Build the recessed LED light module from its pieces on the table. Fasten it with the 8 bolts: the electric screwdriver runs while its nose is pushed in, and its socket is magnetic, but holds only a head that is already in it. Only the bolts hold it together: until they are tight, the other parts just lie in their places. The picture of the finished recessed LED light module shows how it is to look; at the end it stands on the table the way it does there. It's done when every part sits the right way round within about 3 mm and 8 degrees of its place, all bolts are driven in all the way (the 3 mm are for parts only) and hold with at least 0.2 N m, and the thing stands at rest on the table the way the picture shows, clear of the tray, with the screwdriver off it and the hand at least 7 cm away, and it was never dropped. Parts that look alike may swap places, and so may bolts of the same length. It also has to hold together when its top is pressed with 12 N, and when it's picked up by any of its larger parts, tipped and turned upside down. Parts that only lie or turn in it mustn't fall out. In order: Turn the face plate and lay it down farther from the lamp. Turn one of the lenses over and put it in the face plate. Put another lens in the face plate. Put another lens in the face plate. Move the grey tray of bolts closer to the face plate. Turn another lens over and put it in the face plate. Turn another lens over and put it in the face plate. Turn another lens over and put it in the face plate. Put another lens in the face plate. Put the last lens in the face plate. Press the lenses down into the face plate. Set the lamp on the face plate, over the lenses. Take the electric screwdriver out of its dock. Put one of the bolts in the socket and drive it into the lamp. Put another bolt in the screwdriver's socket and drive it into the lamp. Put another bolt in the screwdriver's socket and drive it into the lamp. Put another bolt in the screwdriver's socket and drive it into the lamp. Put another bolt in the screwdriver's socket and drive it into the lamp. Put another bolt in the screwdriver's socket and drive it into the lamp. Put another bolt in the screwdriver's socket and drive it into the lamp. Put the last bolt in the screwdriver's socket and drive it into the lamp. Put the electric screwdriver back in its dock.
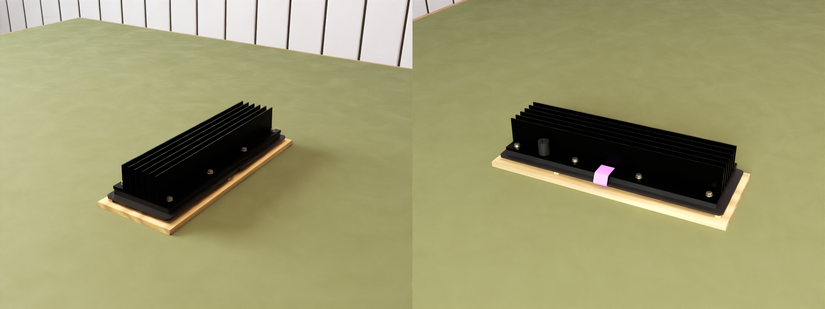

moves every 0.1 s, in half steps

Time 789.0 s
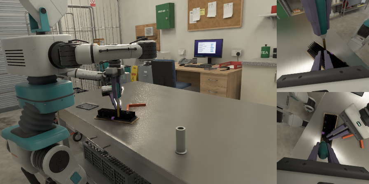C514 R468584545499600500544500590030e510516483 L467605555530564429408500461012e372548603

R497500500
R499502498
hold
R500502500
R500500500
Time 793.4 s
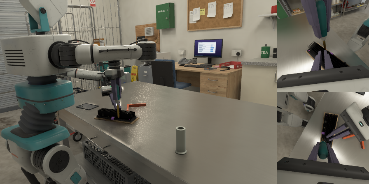C514 R467586545500600500544500590030e510517484 L466605555530564429408500461012e372548603

hold
hold
hold
hold
hold
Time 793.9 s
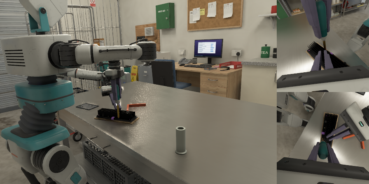C514 R467586545500600500544500590030e510517484 L466605555530564429408500461012e372548603

hold
hold
hold
hold
hold
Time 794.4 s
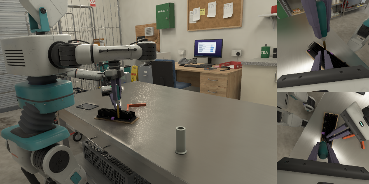C514 R467586545500600500544500590030e510517484 L466605555530564429408500461012e372548603

hold
hold
hold
hold
hold
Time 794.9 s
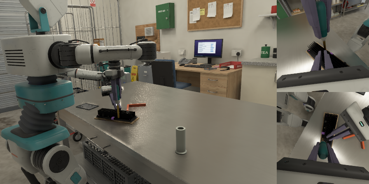C514 R467586545500600500544500590030e510517484 L466605555530564429408500461012e372548603

hold
hold
hold
hold
hold
